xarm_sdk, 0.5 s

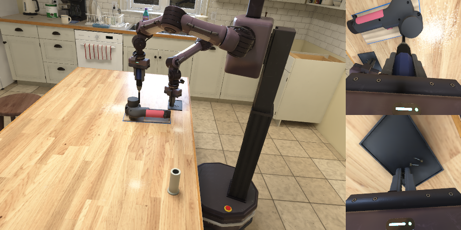R 443 -26 15, 0 0 -100, -97 26 0, 6. L 590 158 224, 0 -8 -100, 100 8 0, 32. Base. Camera -25 1327 725, 28 -83 -48, -93 -36 9
right.set_servo_cartesian([443.0, -26.0, 15.0, 179.9, 0.0, -104.8])
right.set_gripper_position(48)
left.set_servo_cartesian([590.4, 158.4, 223.6, -179.7, 4.8, 94.5])
left.set_gripper_position(248)
base.move(0.0, 0.0, 0.0)

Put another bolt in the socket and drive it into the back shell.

right.set_servo_cartesian([428.5, -19.7, 20.0, 180.2, -0.1, -104.9])
right.set_gripper_position(1)
left.set_servo_cartesian([588.6, 155.4, 224.3, -179.8, 4.7, 94.5])
left.set_gripper_position(0)
